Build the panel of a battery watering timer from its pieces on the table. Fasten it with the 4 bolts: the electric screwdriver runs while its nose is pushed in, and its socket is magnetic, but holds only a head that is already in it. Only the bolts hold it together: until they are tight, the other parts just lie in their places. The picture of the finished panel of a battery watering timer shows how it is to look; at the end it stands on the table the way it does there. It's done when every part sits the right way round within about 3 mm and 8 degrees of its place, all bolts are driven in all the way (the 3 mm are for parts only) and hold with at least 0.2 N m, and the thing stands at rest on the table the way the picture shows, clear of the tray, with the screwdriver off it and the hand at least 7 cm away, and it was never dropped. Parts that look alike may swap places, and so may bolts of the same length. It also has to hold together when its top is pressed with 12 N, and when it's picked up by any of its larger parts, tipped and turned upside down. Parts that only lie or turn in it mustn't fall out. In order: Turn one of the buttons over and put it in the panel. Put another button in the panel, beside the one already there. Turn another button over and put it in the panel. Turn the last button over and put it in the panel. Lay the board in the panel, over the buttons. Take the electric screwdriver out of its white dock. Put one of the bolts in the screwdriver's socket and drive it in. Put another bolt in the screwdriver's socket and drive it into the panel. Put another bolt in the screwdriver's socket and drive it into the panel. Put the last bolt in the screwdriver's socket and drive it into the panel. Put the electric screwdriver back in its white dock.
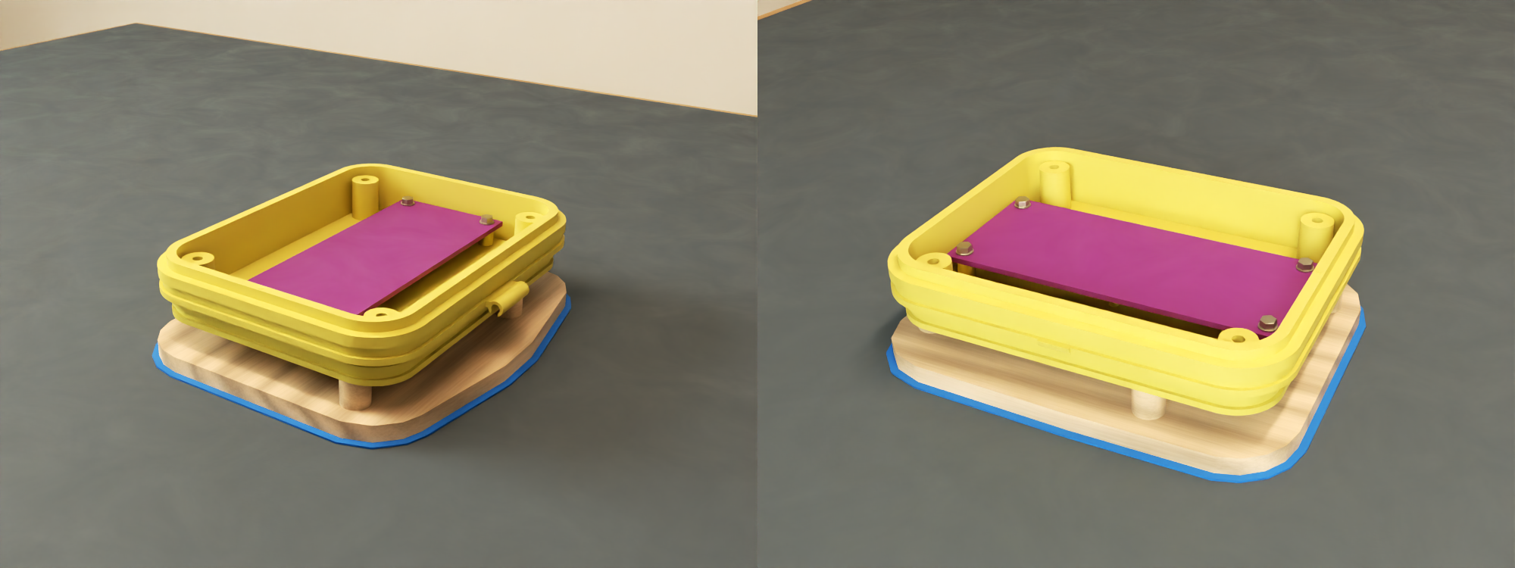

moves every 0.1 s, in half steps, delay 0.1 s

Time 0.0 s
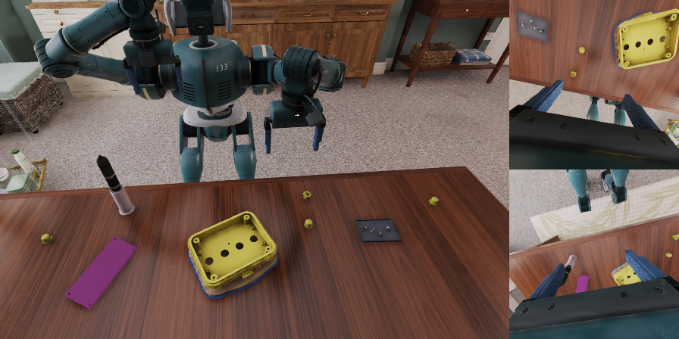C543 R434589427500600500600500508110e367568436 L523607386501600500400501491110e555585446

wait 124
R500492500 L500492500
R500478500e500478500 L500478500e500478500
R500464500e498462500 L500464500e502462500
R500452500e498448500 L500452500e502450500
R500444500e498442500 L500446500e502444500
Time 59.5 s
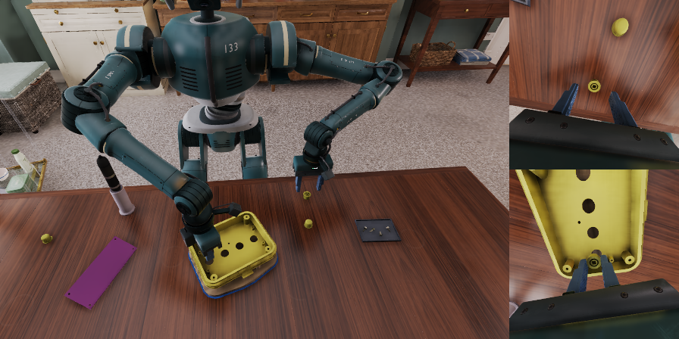C543 R468659342500600500555500417025e409574380 L543663404501600500400501492058e598590452

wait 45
R500502500
R500502498
R500506498
R500508498
R502510496e508500501
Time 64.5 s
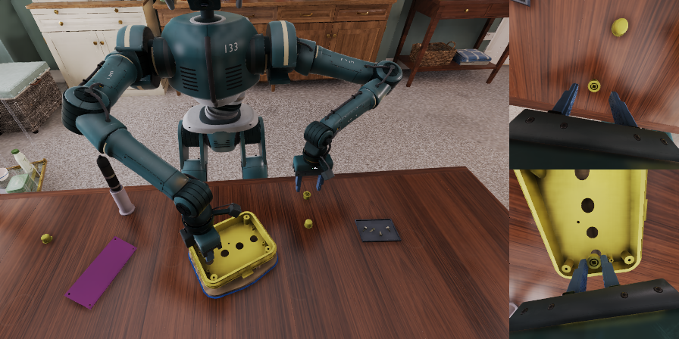C543 R468660342500600500555500417025e409575379 L543663404501600500400501492058e598590452

R502510496
R502510496
R502510498
R502510498
R500510500
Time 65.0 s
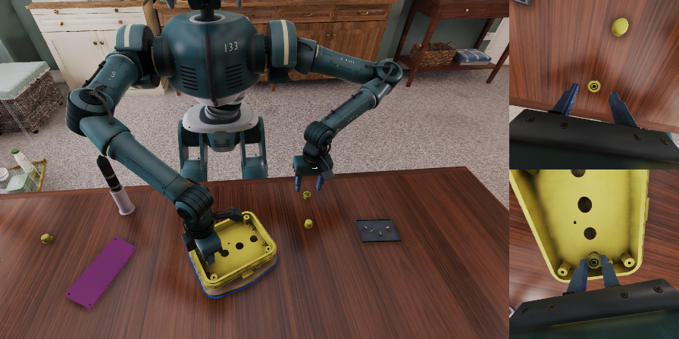C543 R469662341500600500555500417025e411576379 L543663404501600500400501492058e598590451

R500512500
R500510500
R500512500
R500512500
R500514500
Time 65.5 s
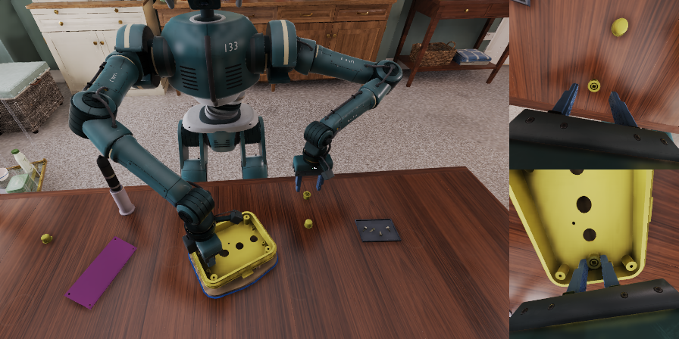C543 R468665341500600500555500417025e412578380 L543663404501600500400501492058e598590451

R500510500
R500506500
hold
hold
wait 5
R500502500500500500515
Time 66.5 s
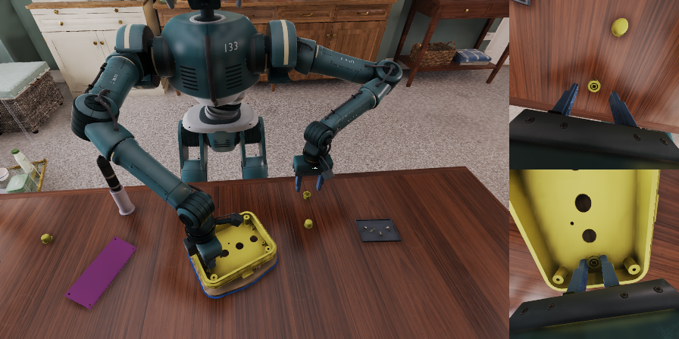C543 R469667341500600500555500417025e412579380 L543663404501600500400501492058e598590451

R500502500500500500505
hold
R500496500
R500490500
R500478500
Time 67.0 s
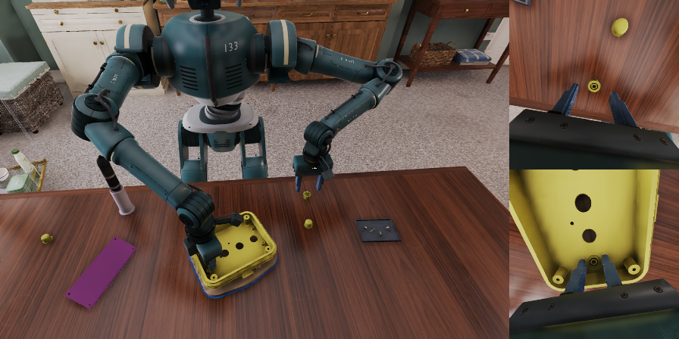C543 R468666341500600500555500417030e412578380 L543663404501600500400501492058e598590451

R500464500
R500456500
R500452500
R502462502
R500472500
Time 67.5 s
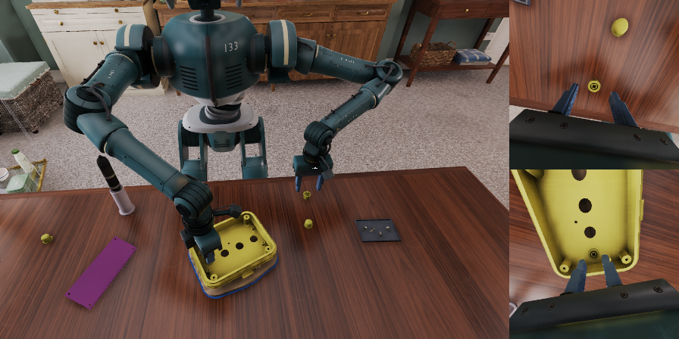C543 R469656341500600500555500417030e410572380 L543663404501600500400501492058e598590451

R500486500
hold
hold
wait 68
L500502500500502500482
L500510500500506500500
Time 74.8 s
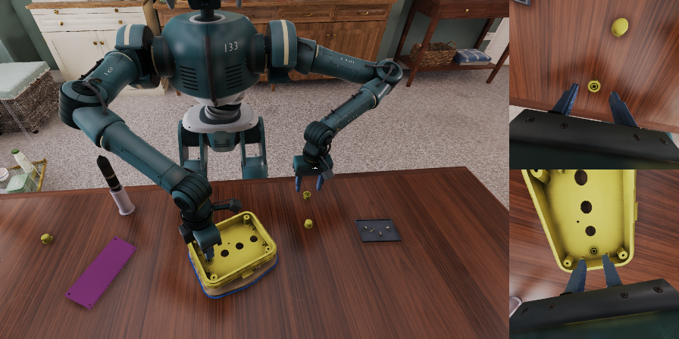C543 R469654341500600500555500417030e409571380 L543663404501600500400501492058e598590451

L500518500500510500500
L500526500500510500500
L500528500500508500500
L500524500500506500500
L500514500
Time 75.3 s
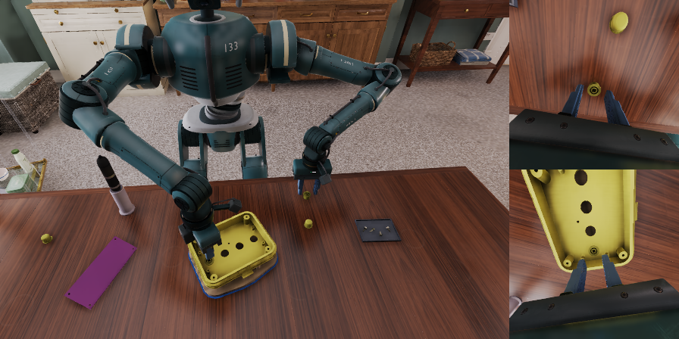C543 R469654341500600500555500417030e409571380 L543668404501600500400501500040e598592451

L500506500
hold
hold
L500500500500500500479
hold
hold
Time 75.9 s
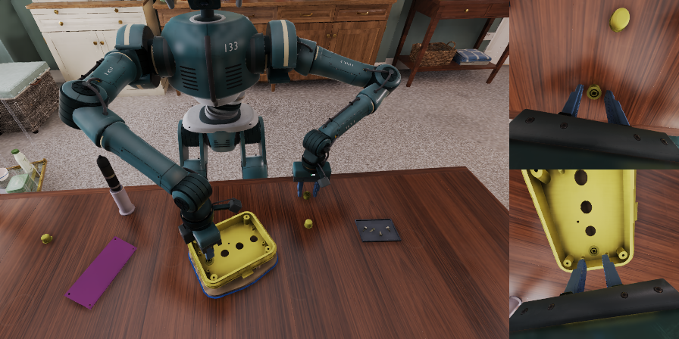C543 R469654341500600500555500417030e409571380 L543670404501600500400501500034e598593450

hold
hold
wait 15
R496498504 L500498500
R483494517 L500490500
R465486533 L498478498
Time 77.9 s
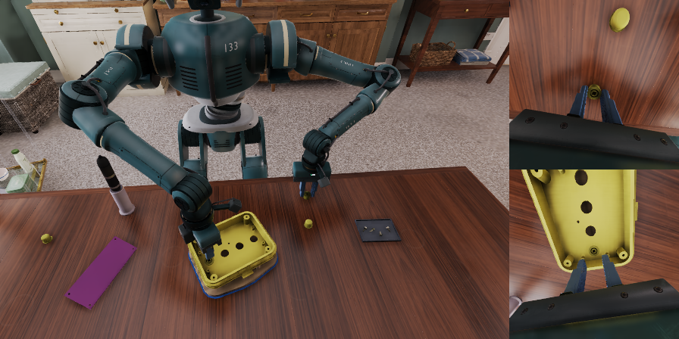C543 R468654342500600500555500417030e407570380 L543669404501600500400501500024e598592451

R443478554 L493464493500502498500
R426472566e414450519 L481456484500508498500
R420470574 L464458469500516500500e490502455
R426472572 L450464454500522500500
R441478555 L433472438500530500500
